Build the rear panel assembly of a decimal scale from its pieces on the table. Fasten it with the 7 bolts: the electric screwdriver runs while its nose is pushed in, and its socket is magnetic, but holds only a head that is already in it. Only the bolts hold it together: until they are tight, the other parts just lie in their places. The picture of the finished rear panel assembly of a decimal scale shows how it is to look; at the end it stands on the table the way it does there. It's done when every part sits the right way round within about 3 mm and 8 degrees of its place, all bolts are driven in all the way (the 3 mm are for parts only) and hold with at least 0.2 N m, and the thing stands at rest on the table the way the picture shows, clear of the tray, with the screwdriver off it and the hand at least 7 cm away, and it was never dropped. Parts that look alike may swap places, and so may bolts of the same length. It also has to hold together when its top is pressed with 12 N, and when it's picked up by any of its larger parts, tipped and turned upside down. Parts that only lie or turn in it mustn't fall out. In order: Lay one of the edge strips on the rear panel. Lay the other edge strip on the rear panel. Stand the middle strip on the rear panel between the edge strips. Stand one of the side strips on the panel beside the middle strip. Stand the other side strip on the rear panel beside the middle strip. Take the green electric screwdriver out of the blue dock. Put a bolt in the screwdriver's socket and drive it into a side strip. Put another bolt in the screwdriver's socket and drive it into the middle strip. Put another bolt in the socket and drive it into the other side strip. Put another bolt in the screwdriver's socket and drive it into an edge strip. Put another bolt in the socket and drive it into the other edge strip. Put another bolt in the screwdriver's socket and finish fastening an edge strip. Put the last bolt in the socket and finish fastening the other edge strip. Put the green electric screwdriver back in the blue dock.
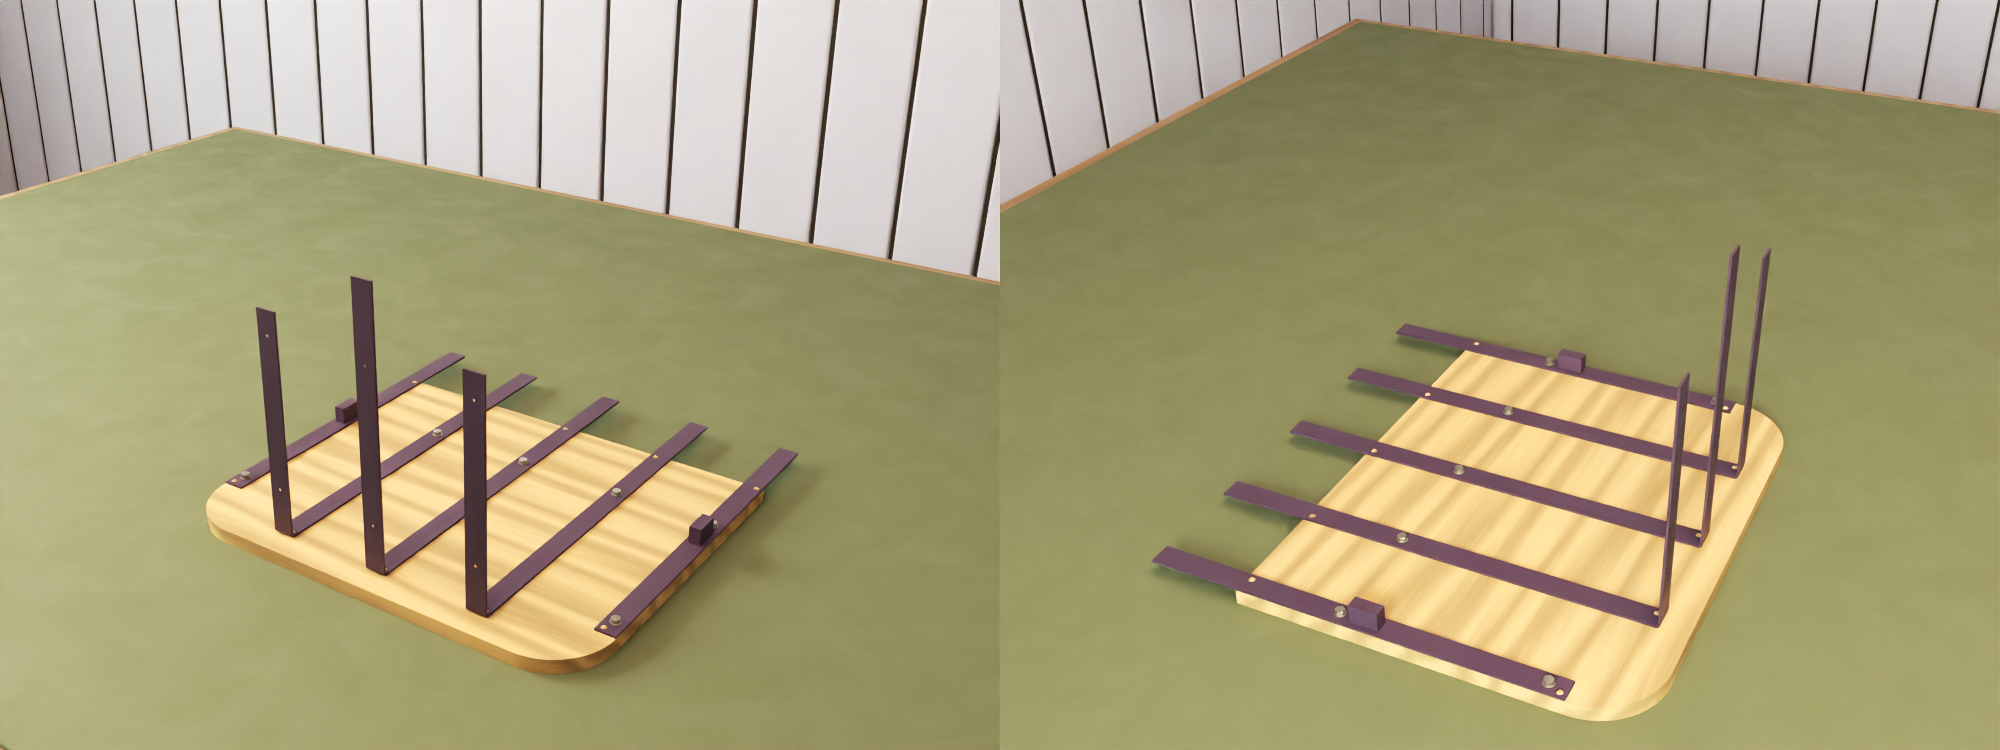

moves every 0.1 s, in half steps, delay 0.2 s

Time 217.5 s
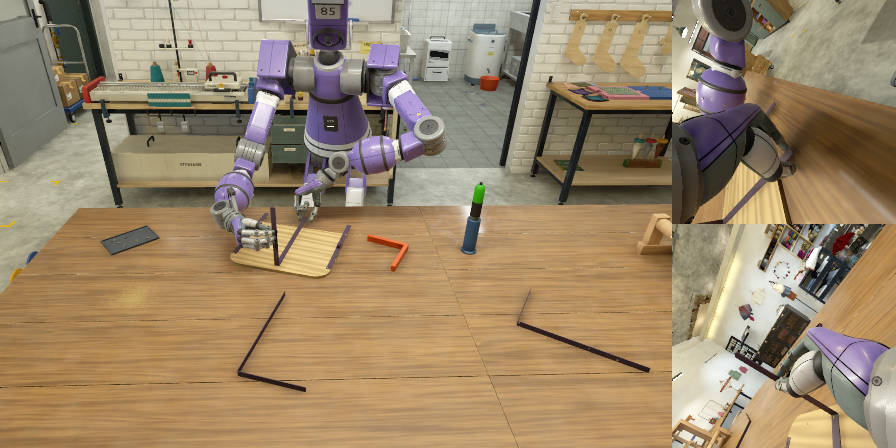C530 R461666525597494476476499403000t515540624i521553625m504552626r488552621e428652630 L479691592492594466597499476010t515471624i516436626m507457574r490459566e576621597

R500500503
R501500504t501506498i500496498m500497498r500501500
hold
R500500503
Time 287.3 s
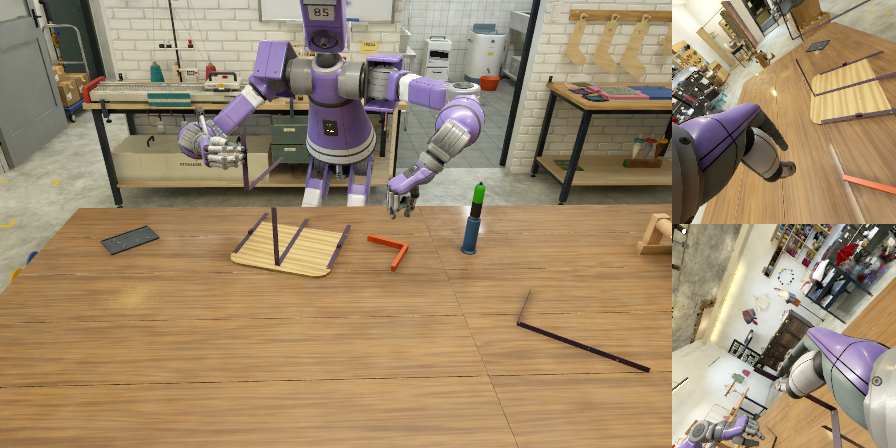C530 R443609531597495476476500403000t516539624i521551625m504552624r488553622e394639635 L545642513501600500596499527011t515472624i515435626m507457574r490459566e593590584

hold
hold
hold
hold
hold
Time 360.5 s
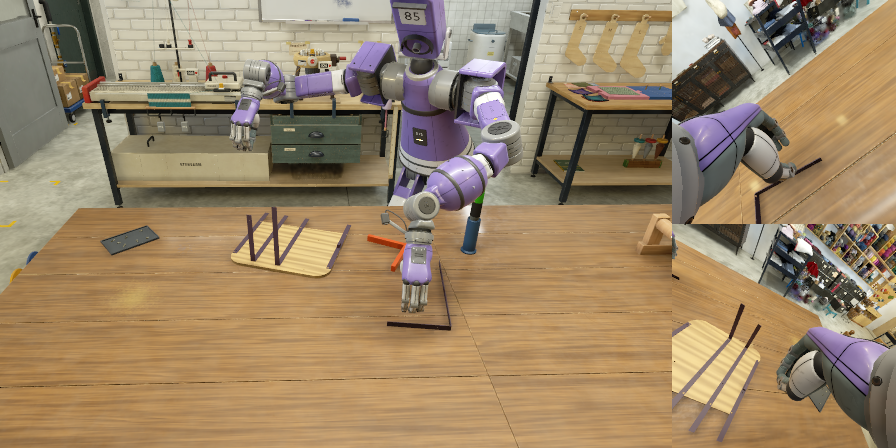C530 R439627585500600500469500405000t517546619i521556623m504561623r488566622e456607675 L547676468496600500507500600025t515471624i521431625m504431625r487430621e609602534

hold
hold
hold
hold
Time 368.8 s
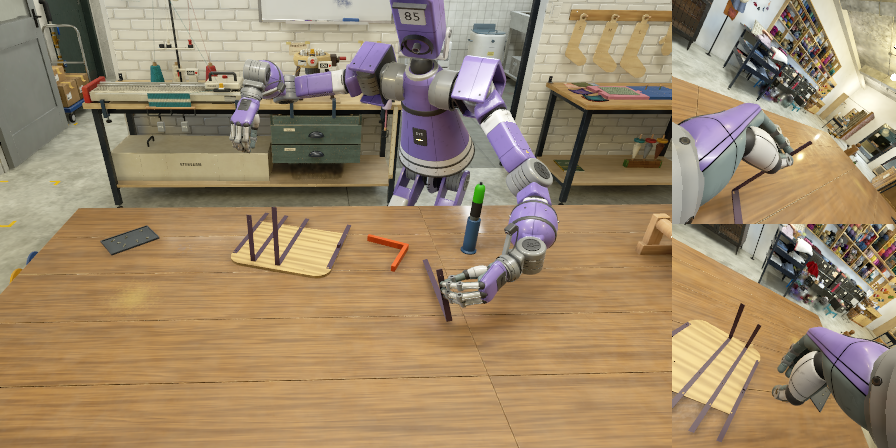C530 R439627584500600500469500405021t515529624i521565625m504565625r488566622e456607675 L569660467404524517517500599000t515460624i521448625m504448625r487449621e639635551

L484394518503508509500
L476394521501508507500
L473402524500508506500
L470398526503508506500
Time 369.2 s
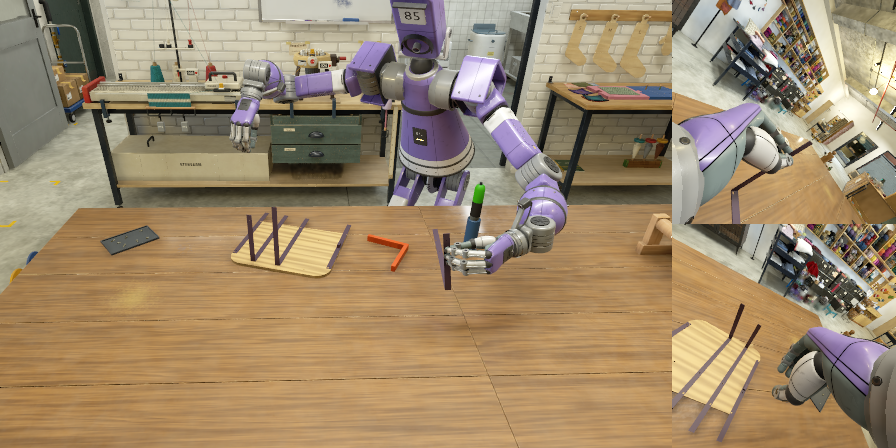C530 R439627584500600500469500405021t515529624i521565625m504565625r488566622e456607676 L568637470403513522522500598000t515460624i520448625m504448625r487449621e646631552

L467404529503510506500
L463402533501510504500e512458486
L460410536501510504500
L455414540503510506500
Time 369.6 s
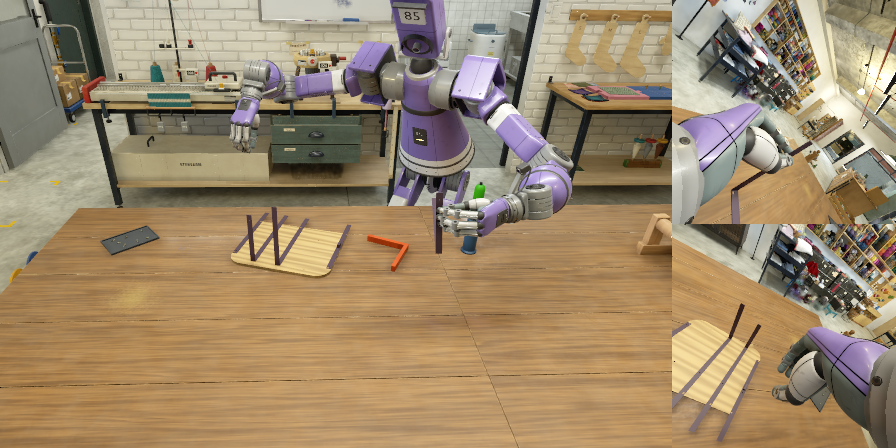C530 R439627584500600500469500405021t515529624i521565625m504565625r488566622e456607675 L562616475404509528528500596000t515460624i520448625m504448625r487449621e650623550

L446422544503512506500
L435440551503514506500e485480484
L427456560501514507500
L420474567503514506500i500504499
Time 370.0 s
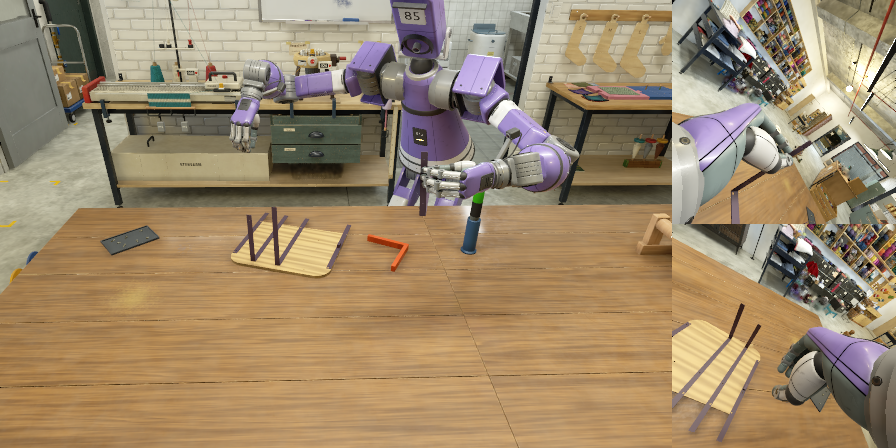C530 R439627585500600500469500405021t515529624i521565625m504565625r488566622e456607675 L552597484406505535535500594000t515460624i520448625m504448625r487449621e650616547

L417492566503514506500
L415500568503514506500
L418500568503514506500i500505498m500501500e462504484
L427498562504512504500
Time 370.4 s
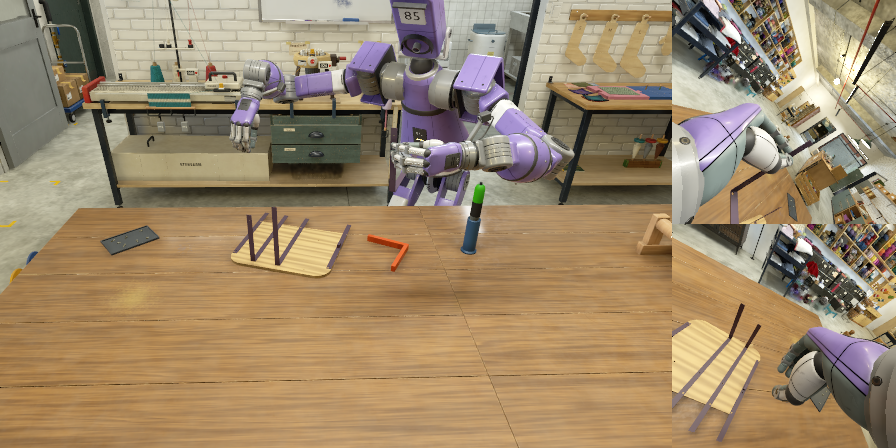C530 R439627585500600500469500405021t515529624i521565625m504565625r488566622e456607675 L536591498410500545545501590000t515460624i521448625m504448625r487449621e644616544

L438498551503510503500
L453498540501508501500i500504498r501504498
L470500524501506501500
L486502511m500502499
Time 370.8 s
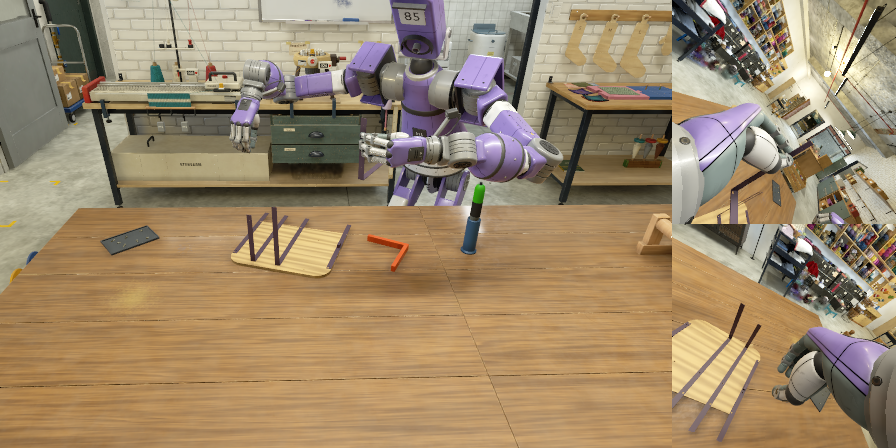C530 R439627585500600500469500405021t515529624i521565625m504565625r488566622e456607675 L520591512415496553553501585000t515460624i521448625m504448626r487449622e636617541

L497502503r501503498
hold
hold
Lr500502499
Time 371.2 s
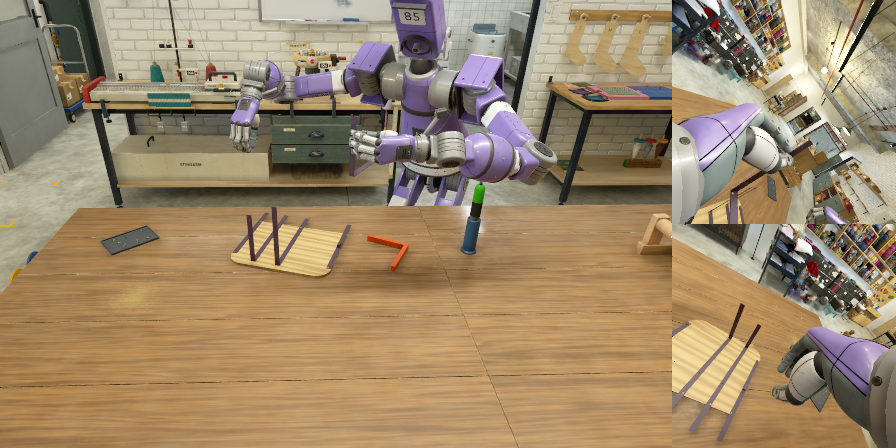C530 R439627584500600500469500405021t515529624i521565625m504565625r488566622e456607675 L516591515417495555555500584000t515460624i521448625m504448626r487449621e633617540

Li499504499
hold
hold
hold
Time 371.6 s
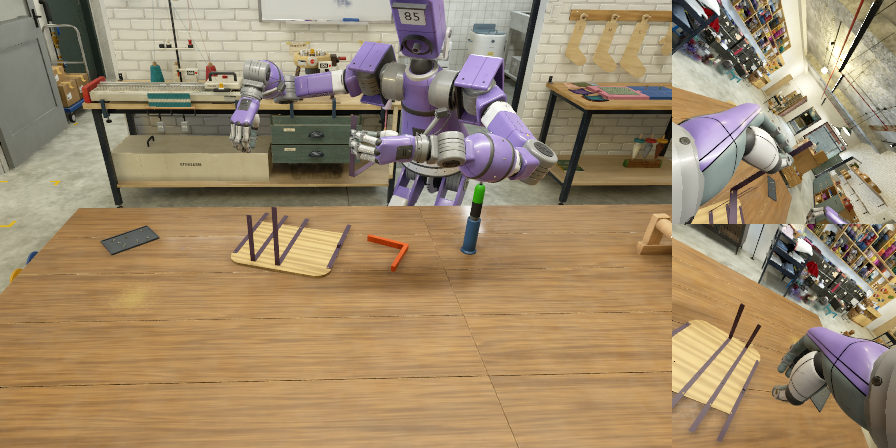C530 R439627584500600500469500405021t515529624i521565625m504565625r488566622e456607675 L516591515417495555555500584000t515460624i521448625m504448626r487448621e633617540

hold
hold
hold
hold
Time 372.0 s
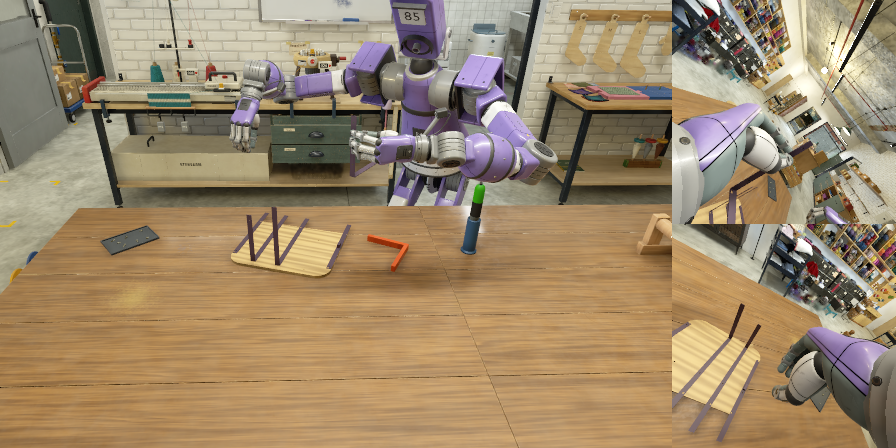C530 R439627584500600500469500405021t515529624i521565625m504565625r488566622e456607675 L516591515417495555555501584000t515460624i521448625m504448626r487448621e633617540

hold
hold
hold
hold
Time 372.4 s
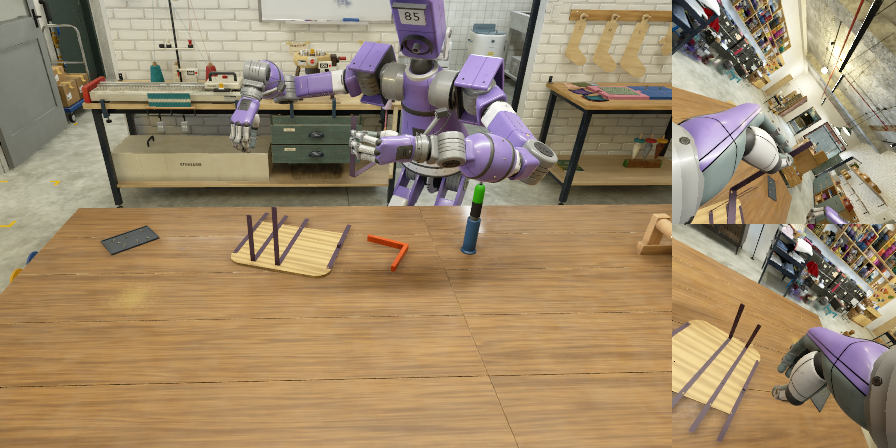C530 R439627584500600500469500405021t515529624i521565625m504565625r488566622e456607675 L516591515417495555555501584000t515460624i521448625m504448626r487448621e633617540

hold
hold
hold
hold
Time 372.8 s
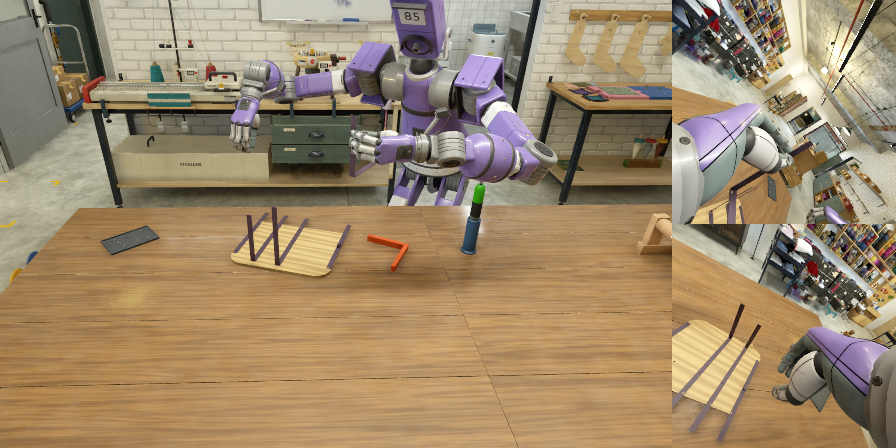C530 R439627584500600500469500405021t515529624i521565625m504565625r488566622e456607675 L516591515417495555555501584000t515460624i521448625m504448626r487448621e633617540

hold
hold
hold
hold
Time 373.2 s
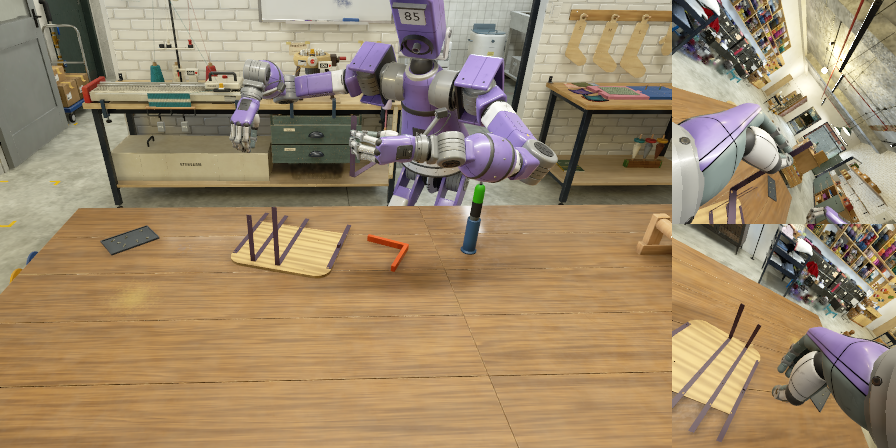C530 R439627584500600500469500405021t515529624i521565625m504565625r488566622e456607675 L516591515417495555555501584000t515460624i521448625m504448626r487448621e633617540

hold
hold
hold
hold
